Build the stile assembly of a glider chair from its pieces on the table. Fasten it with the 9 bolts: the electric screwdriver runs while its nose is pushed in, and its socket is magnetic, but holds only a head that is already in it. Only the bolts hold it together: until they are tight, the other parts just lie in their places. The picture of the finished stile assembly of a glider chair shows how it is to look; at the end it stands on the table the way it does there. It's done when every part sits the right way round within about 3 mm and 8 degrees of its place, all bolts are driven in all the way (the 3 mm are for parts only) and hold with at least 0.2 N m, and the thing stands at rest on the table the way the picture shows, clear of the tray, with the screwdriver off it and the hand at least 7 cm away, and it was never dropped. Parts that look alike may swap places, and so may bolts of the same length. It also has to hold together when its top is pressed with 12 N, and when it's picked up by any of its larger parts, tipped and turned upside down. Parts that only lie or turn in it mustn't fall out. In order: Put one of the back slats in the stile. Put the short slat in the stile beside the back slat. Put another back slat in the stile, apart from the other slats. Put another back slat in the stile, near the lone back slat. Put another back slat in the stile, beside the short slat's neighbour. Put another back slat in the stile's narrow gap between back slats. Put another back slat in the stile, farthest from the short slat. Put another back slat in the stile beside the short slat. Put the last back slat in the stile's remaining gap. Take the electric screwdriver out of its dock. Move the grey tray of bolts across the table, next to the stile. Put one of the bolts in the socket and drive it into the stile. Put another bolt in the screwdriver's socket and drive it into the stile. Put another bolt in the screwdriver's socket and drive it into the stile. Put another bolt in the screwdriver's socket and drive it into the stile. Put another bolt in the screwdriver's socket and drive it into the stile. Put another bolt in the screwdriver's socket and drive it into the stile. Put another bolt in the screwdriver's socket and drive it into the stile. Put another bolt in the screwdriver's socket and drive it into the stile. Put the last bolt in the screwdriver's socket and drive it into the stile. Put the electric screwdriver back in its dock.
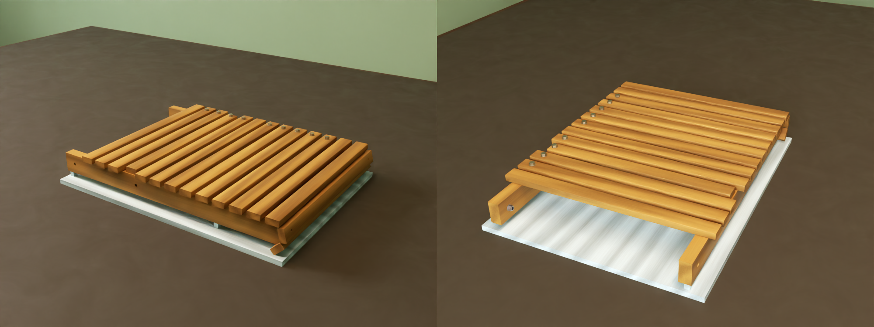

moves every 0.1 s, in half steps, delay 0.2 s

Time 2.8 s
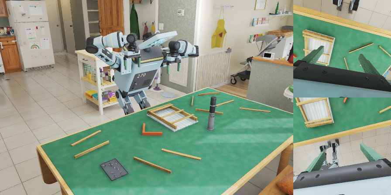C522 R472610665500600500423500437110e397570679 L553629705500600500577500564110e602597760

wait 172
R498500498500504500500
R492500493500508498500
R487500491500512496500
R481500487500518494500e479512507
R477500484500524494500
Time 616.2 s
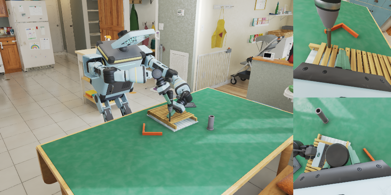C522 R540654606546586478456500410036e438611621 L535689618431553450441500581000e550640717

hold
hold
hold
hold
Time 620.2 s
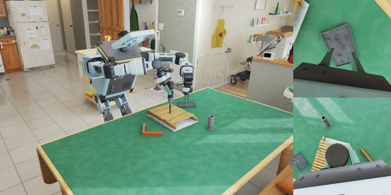C522 R540638606546586478456501410036e439603622 L584695704500600500548500588050e574617777

L498504500
hold
hold
hold
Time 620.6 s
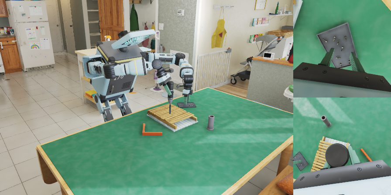C522 R540638606546586478456501410036e439603622 L584698704500600500548500588050e574618776

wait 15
L500500500500500498460
hold
L500502500
L500504500
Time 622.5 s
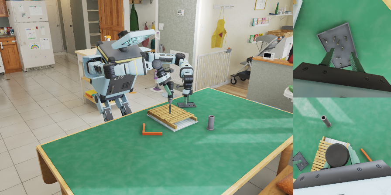C522 R540638606546586478456501410036e439603622 L584698704501600500548500588034e574618776

L500506500
hold
L500504500
L500506500
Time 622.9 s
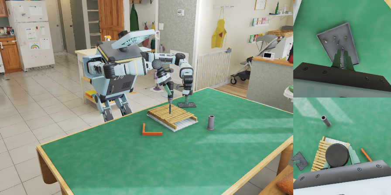C522 R540638606546586478456501410036e439603622 L584698704501600500548500588010e574618776

L500506500
L500504500
L500504500
L500504502
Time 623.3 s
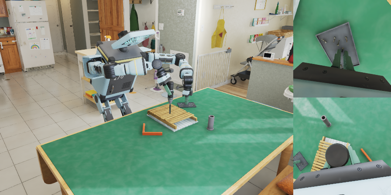C522 R540638606546586478456501410036e439603622 L584700704501600500548500588010e574619776

L500504502
L500504500
L500504500
L500504500
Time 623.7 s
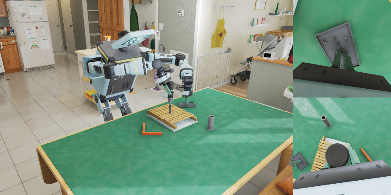C522 R540638606546586478456501410036e439603622 L584701704501600500548500588010e574619776

L500504502
L500506500
L500500500
hold
hold
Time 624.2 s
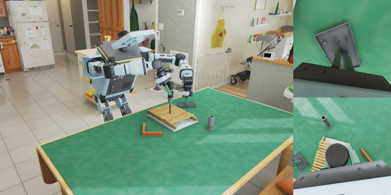C522 R540638606546586478456501410036e439603622 L584701704501600500548500588010e574619775

hold
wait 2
L500500500500500500490
hold
hold
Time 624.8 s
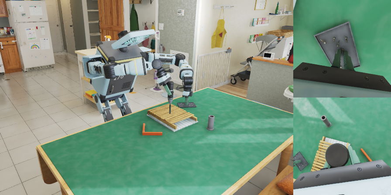C522 R540638606546586478456501410036e439603622 L584701704501600500548500588010e574619775

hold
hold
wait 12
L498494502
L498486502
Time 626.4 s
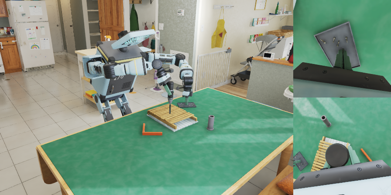C522 R540638606546586478456501410036e439603622 L584701704501600500548500588002e574619775

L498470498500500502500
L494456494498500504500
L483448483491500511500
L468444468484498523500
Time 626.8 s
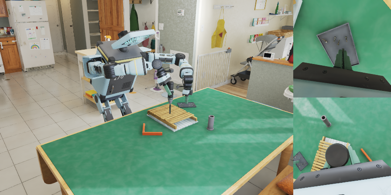C522 R540638606546586478456501410036e439603622 L583695703499600499548501588002e574618777

R498496502 L454442448477498536500
R496494502 L443442434469498546500
R490492501 L435442427464496552500
R484488505 L431442427464496554500e501512488
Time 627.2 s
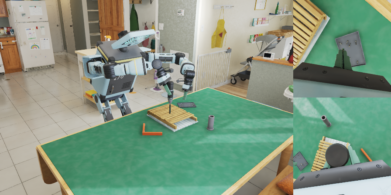C522 R540638606546586478456501410036e439603622 L576685695480597486545522587002e574617777

R479484507 L427444427466496554500
R475482506 L427446427468494552500
R471478508 L429452425476490552500
R467476512 L431458425486486549500
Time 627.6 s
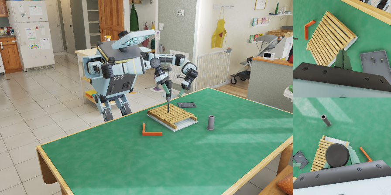C522 R535635607546586478456501410036e434601619 L559671677444572459523561576002e574621774

R463472511 L431468423497482548500e496526452
R459472511 L432478421505480546500
R457470513 L431484423511482545500
R457472513 L429486425513484545500
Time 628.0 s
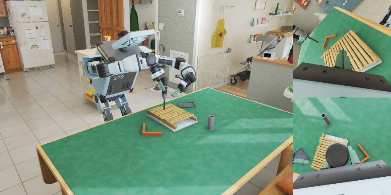C522 R528630610546586478456501410036e427598616 L545664660428547449491567574002e573627764

R459470511 L431488423515484543500e485528437
R459474509 L434498421519484541500
R461472509 L433510423523486538500
R465470509 L433520425525488536500
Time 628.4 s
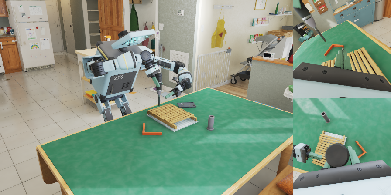C522 R520625612546586478456501410036e421597614 L532662645422530445465553578002e571632753

R469476510 L435528427528490532500e461524427
R471482510 L437534429528490530500
R477484506 L441530432528490528500
R482488505 L446528440524492526500
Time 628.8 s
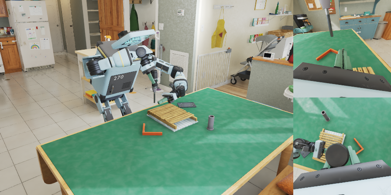C522 R512620614546586478456501410036e414594612 L516667627420519443447522582002e562640733

R488488505 L461518455519494519500
R492490503 L474512470513496513500
R496494502 L489504485506498506500
hold
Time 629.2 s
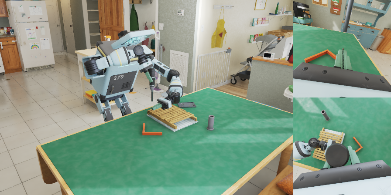C522 R509618615546586478456501410036e411593612 L507672616420515442441501581002e554644723

L500500500
hold
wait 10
R500506502
R502522502
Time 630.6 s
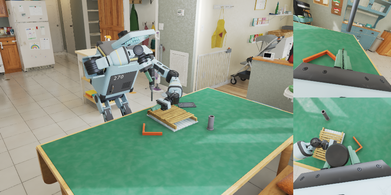C522 R509618615546586478456501410036e411593612 L507672616420515442441500581002e553644722

R500536502
R498544502
R496538500
R498524500
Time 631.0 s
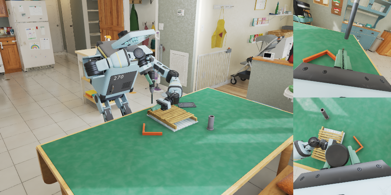C522 R509625615546586478456501410036e411597611 L507672616420515442441500581002e553644722

R500508500
R500500502 L500498502
hold
hold
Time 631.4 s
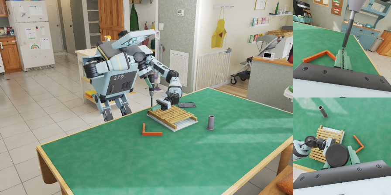C522 R509629615546586478456501410036e410598611 L507672616420515442441500581002e553644722

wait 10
R498500500
R496502500
R496504500
hold
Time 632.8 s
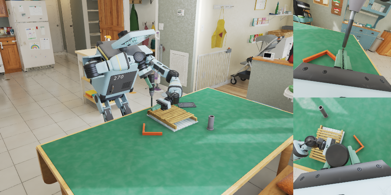C522 R508629615546586478456501410036e410599610 L507672616420515442441500581002e553644722

R498500500
L500500500
R500500500
R502498502
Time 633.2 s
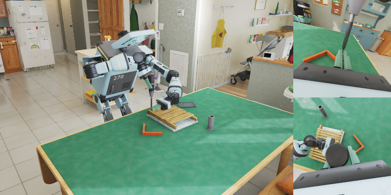C522 R508630615546586478456501410036e409599610 L507672616420515442441500581002e553644722

R504498502
R504498502
R502500502
R502500502
